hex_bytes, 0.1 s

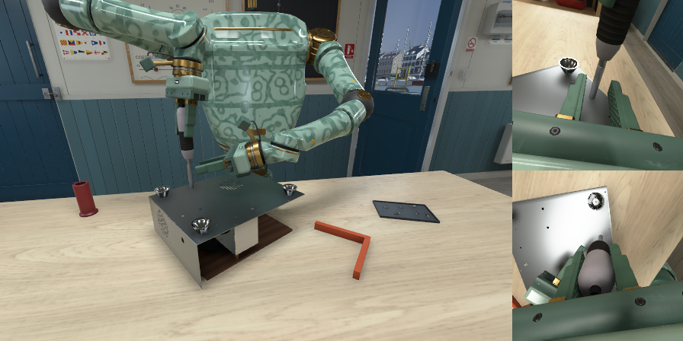R -172 109 565, -13 98 -13, -71 0 70, 31. L -135 200 564, -97 25 5, 5 0 100, 28. Base. Camera 364, 0 35 94, 100 1 0

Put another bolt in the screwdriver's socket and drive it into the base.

800800800800800800CE8800800800800800800BE3800800800
